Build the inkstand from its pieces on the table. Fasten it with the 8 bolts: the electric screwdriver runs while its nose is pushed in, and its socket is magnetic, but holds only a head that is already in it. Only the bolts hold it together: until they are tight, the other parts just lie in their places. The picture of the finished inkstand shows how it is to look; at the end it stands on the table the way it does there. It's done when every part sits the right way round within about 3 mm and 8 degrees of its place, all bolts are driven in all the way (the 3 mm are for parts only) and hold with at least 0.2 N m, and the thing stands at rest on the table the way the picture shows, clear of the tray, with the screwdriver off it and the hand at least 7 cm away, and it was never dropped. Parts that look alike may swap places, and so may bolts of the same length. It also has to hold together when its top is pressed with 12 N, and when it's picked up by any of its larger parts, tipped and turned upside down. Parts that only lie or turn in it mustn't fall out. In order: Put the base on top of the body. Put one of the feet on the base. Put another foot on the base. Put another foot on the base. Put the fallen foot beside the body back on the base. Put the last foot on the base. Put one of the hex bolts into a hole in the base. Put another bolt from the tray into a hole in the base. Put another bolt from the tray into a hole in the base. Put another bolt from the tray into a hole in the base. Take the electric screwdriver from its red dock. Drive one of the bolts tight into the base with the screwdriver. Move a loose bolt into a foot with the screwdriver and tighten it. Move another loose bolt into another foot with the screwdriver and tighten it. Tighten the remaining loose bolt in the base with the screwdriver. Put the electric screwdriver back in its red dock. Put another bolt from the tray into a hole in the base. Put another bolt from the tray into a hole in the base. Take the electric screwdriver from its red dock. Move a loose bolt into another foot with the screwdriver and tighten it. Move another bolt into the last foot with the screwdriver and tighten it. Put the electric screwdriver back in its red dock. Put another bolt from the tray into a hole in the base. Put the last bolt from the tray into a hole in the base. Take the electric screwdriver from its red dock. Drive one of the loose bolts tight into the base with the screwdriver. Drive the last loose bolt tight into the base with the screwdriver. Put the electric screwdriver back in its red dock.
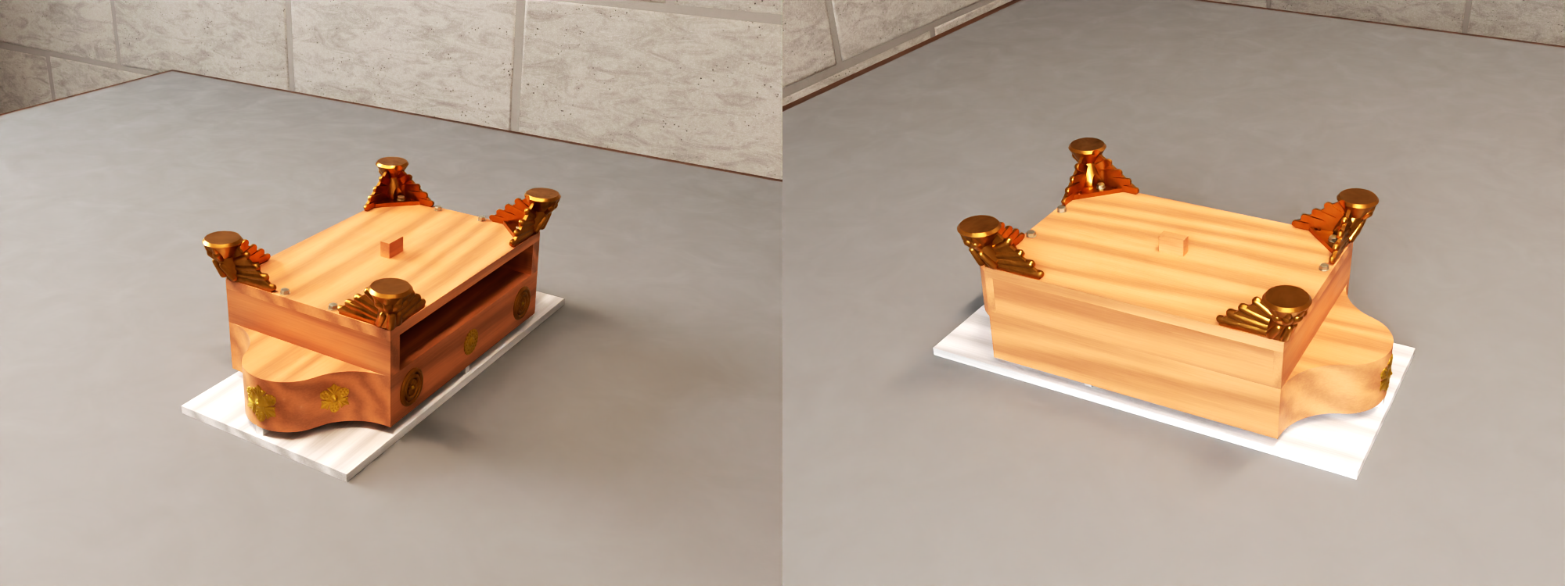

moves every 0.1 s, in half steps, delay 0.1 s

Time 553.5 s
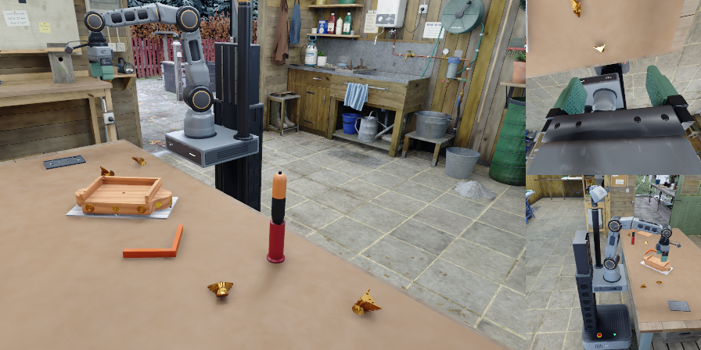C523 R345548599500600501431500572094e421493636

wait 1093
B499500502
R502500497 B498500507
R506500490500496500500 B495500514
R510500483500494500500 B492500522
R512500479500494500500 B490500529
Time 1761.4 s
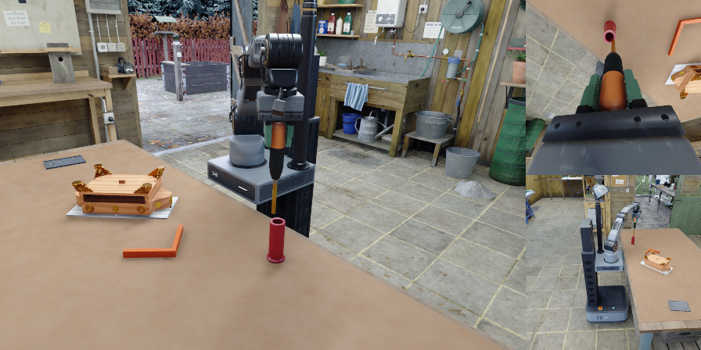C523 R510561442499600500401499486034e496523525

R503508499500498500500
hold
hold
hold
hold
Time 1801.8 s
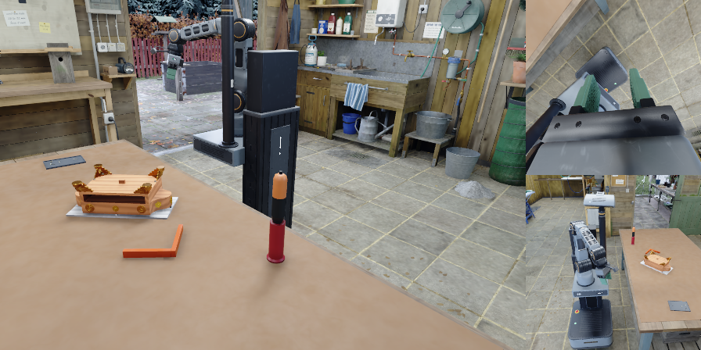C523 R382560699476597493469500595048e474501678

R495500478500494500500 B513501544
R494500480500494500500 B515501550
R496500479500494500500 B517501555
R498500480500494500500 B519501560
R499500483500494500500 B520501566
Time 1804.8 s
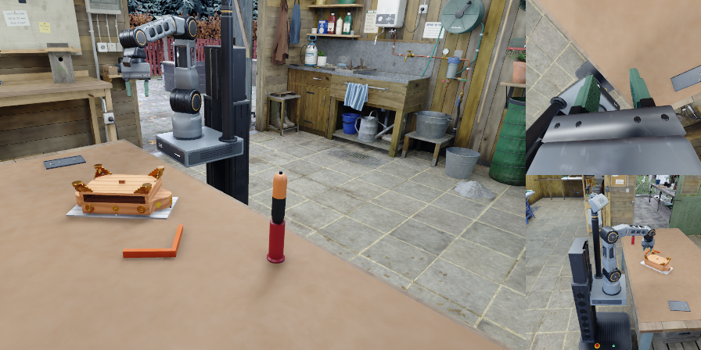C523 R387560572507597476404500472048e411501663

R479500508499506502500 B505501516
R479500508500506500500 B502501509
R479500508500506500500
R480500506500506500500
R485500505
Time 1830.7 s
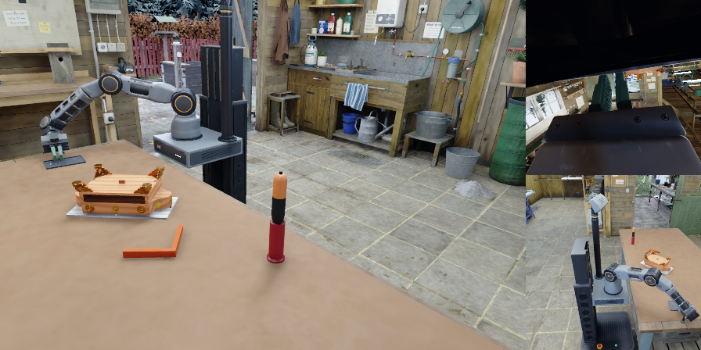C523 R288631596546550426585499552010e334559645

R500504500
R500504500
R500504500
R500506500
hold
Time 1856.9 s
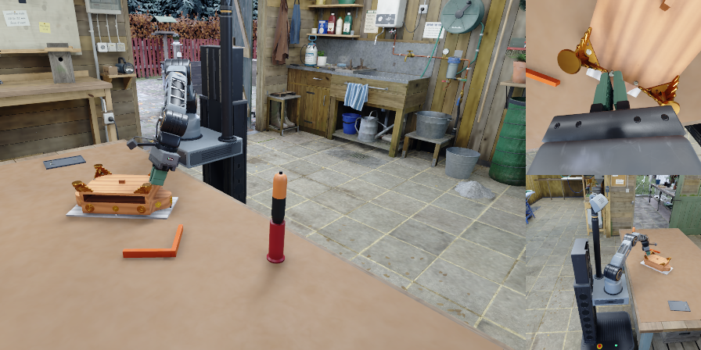C523 R418614502470593479442499582006e420540592

hold
R500506500
R500506500
R500504500
hold
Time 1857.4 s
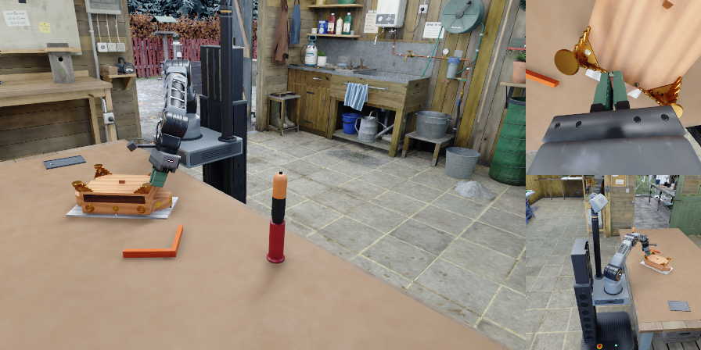C523 R418616502470593479442499582006e420540591

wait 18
R500500500500500500514
R500500500500500500505
hold
hold
hold
hold
hold
hold
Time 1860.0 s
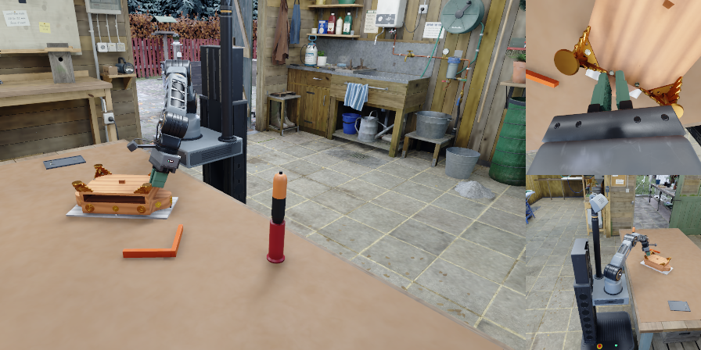C523 R418616502470593479442499582011e420540591

hold
hold
hold
hold
hold
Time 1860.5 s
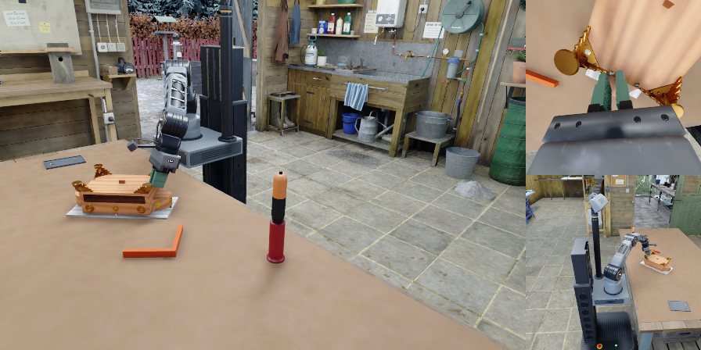C523 R418616502470593479442499582011e420540591

hold
hold
hold
hold
hold
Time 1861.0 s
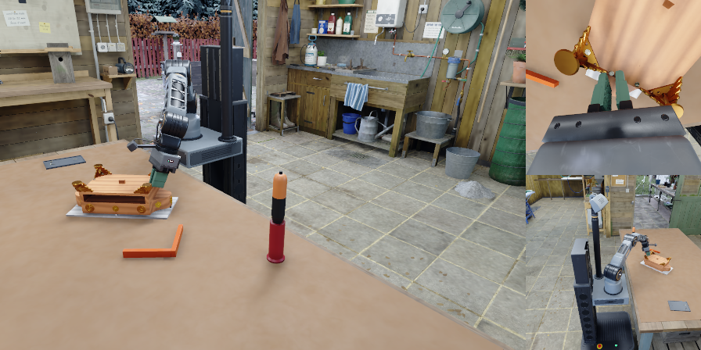C523 R418616502470593479442499582011e420540591

hold
hold
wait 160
R500496500
R499488502502498501500
R492478505502496504500
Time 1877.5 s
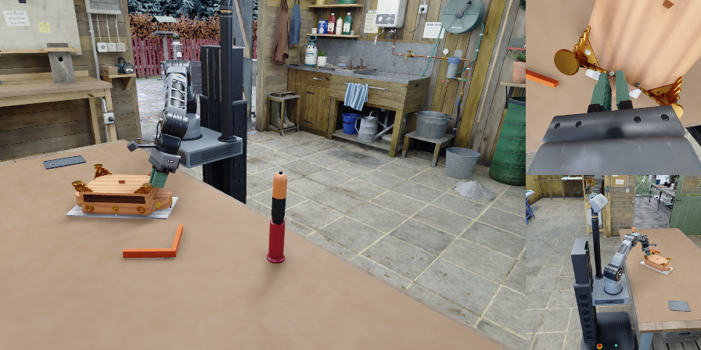C523 R418615502470593479442499582011e420540591

R482472510508494507504
R463464520516488512500
R445462530525482517500
R426462542534476521500
R414464551543472521505
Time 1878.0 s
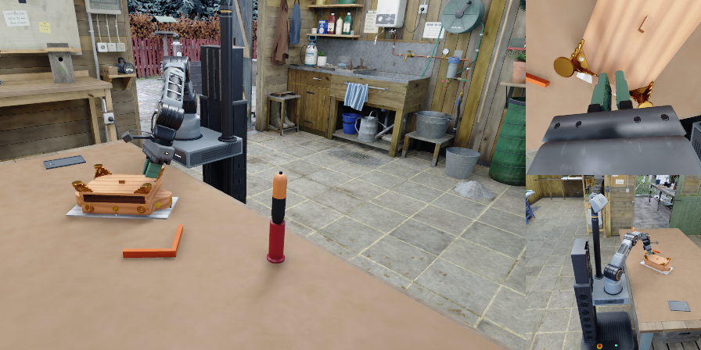C523 R409607507462592488435483574015e417536594

R405468557551470519500
R401472560553470516500
R399478563554472511500
R400482566555476505500
R400488568554478500500
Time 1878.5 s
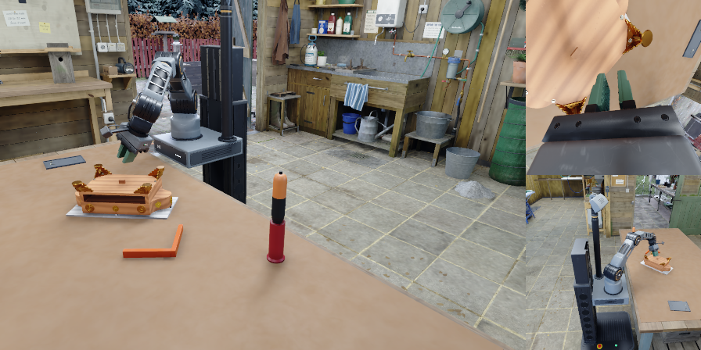C523 R384600522449585517424447538016e408533595

R402492570554480495500
R403498568551482493500
R403504568548486489500
R405510569546488486500
R408514568543488484504
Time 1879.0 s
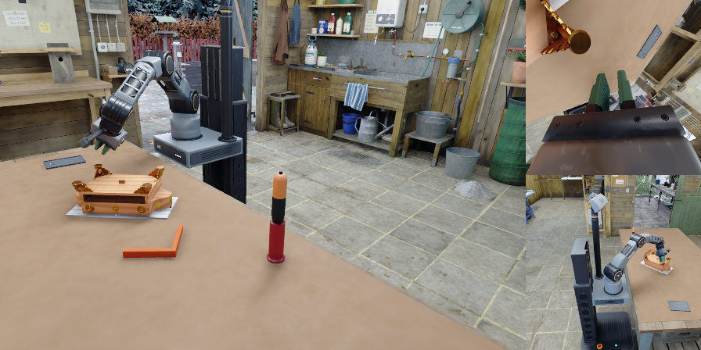C523 R359599539450574545417444500016e397534596

R410518567539490482500
R410520567537492480500
R410520567535494481500
R410522567530494481500
R413524567527496482500
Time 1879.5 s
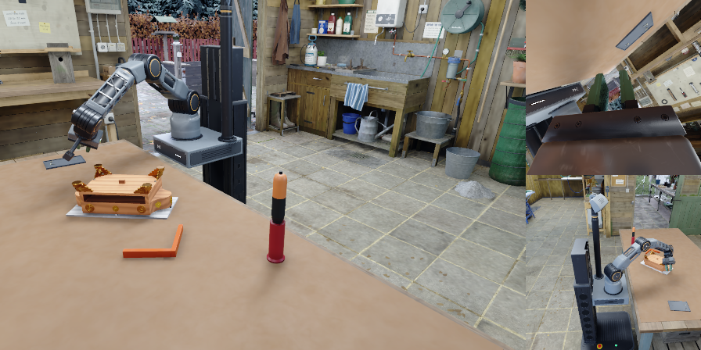C523 R336603556457563565410463477020e384538597

R413528567525498482500
R414530565522498483500
R411530566518498483500
R411526566516498484500
R410526565515498486504
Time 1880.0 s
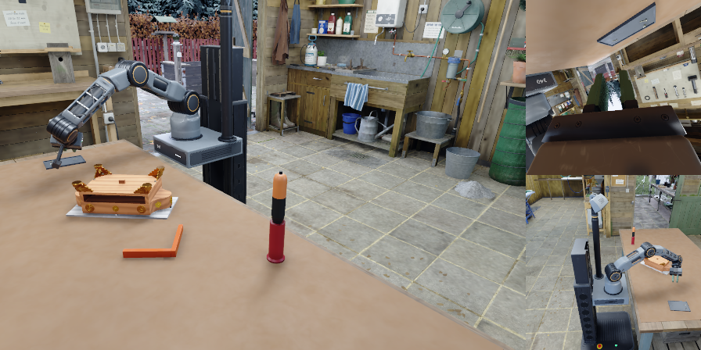C523 R313611574466556576406484470020e369545600

R411526563513500487500
R411526563509500489500
R412526561508500491500
R416526559506498494500
R426528553505498496500
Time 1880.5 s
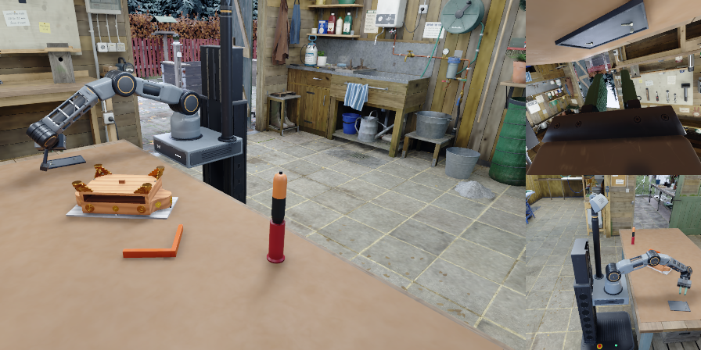C523 R290617590472551581405498469024e356557605

R441530544504500498500
R461534530503500499500
R475536518
R488530509500498500503
R496524502
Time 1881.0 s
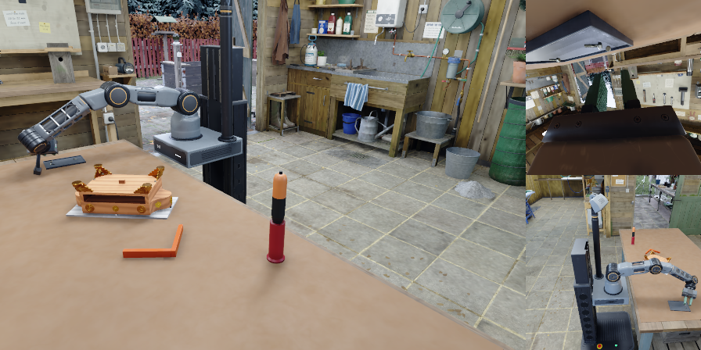C523 R278626599473550583405500469024e350567608

R500518500
R501512498
R500506500500500500503
R500500500500500500503
R500500500500500500503
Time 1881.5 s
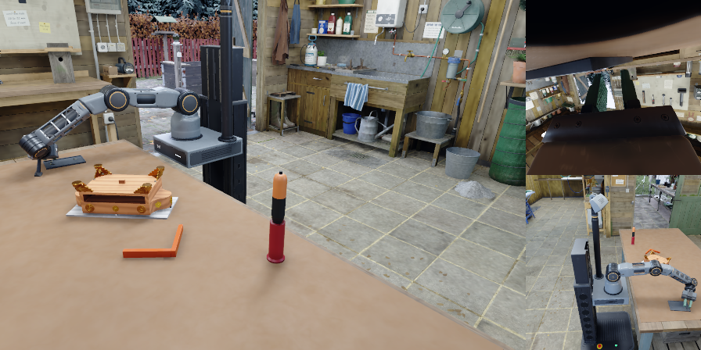C523 R278629599473550583405500468027e350569608

R500500500500500500495
hold
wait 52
R500500500500500500496
R502502501500502500500
R502504501500504500489
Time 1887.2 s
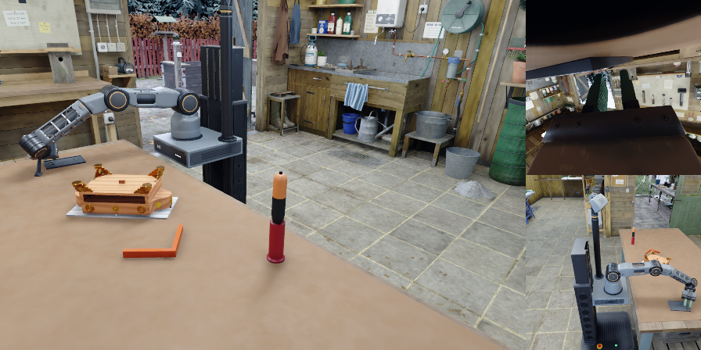C523 R278629599473550583405500469022e350569608

R502504501500504500500
R502506501500504500491
R502506501
R502506501500502500500
R500504500
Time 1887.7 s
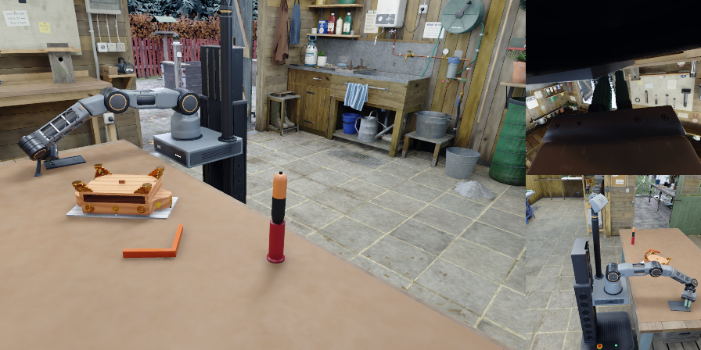C523 R278631599475550583404500471010e349571608

R500504500
R500506500
hold
R500504500
R500504500
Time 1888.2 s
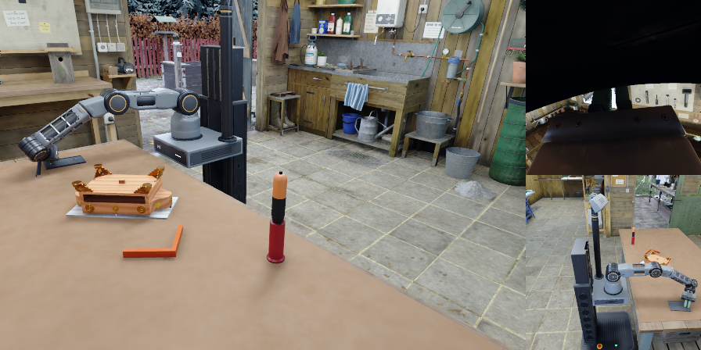C523 R278632599476549583404500472010e349572608

R500504500
R500504500
hold
hold
hold
R500502500500500500500
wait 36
R502502501500500500490
hold
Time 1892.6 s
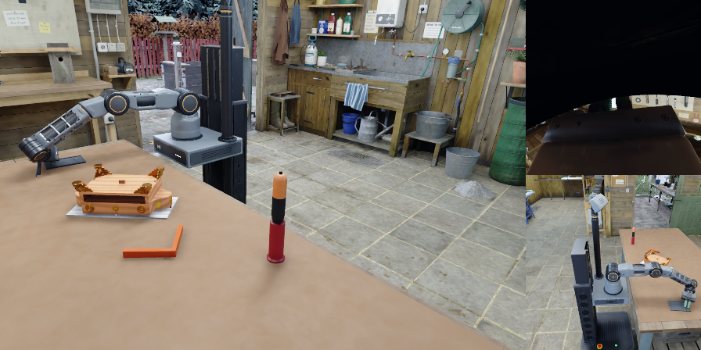C523 R278632599476549584404500472010e349573608

hold
hold
hold
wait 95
R499500502
R500494500
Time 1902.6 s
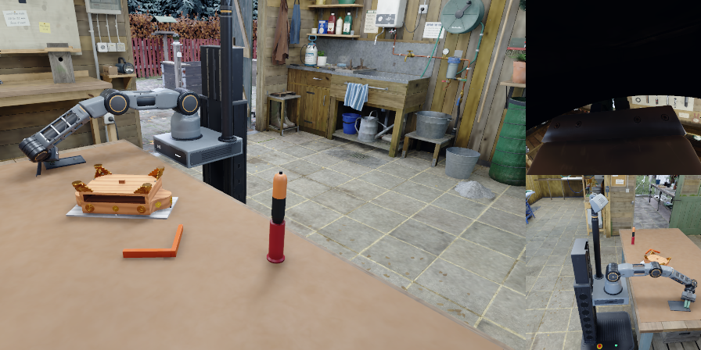C523 R278632599475549584404500472006e349572608

R503486495498500499500
R510478487495498497500
R521472473490496494500
R533470457486492489500
R550470437479490485500
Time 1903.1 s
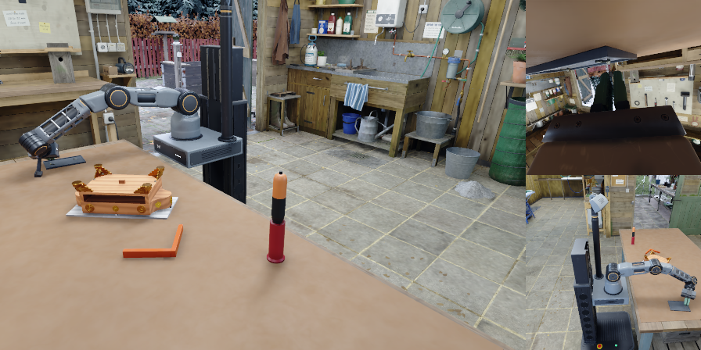C523 R282627594475556579405502469006e352564606

R565474423474488482500
R575476414470488480500
R577480411468488476500
R577480411468486476500
R577480411467486478500
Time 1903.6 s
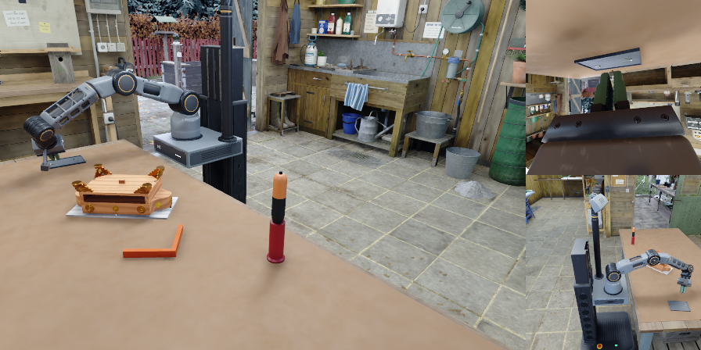C523 R301621573480578559411510456006e362550603

R579478407467486478500
R579478407467486478500
R579478407467486478500
R579478407467486478500
R579478407468486476500
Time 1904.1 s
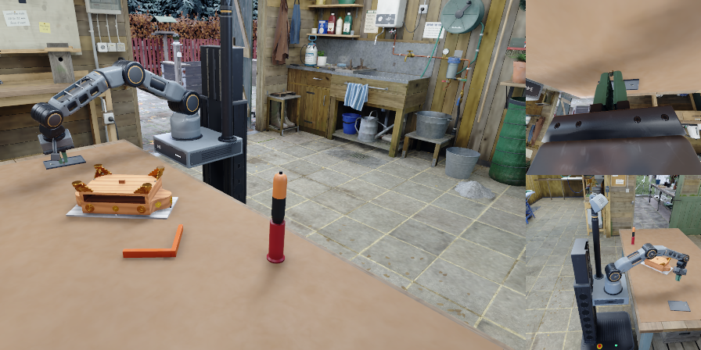C523 R322615549491594532419512442006e371542600

R578476409468486476500
R576476408467486478500
R577476406467486478500
R578476405467486478500
R579474407467486478500
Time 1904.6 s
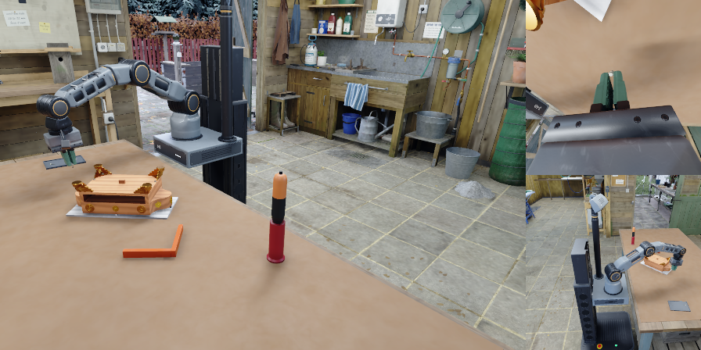C523 R342609525508600504430509429006e377543597

R577476411467486478500
R575478414468486479500
R563486426474488482500
R551496442479490485500
R534512462486494489500
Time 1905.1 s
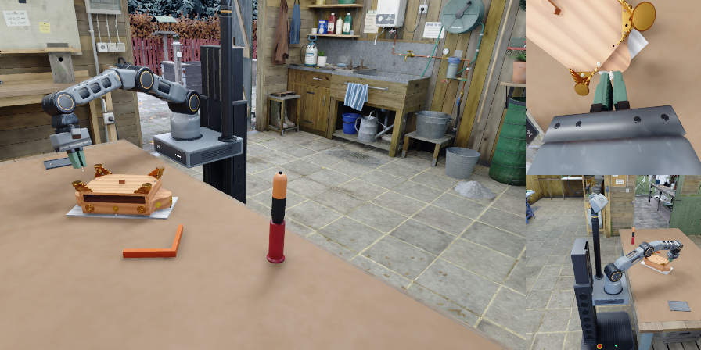C523 R360605505526595482440502420006e381548592

R518524478491496495500
R508530491495498497500
R502528497
R500524500
R497516501
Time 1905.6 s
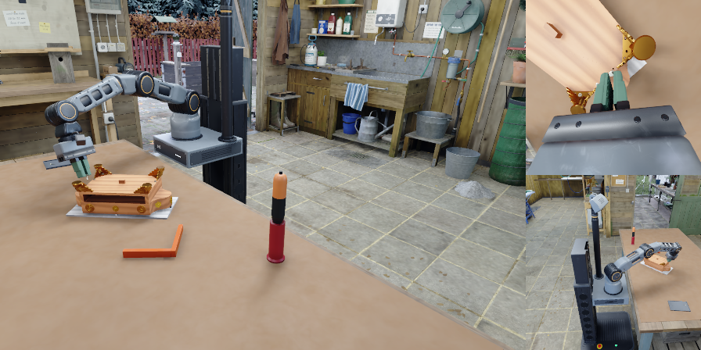C523 R363611502529593479441500419006e381551591

R499508502
hold
hold
hold
R500500500
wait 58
R500504500
R499508497
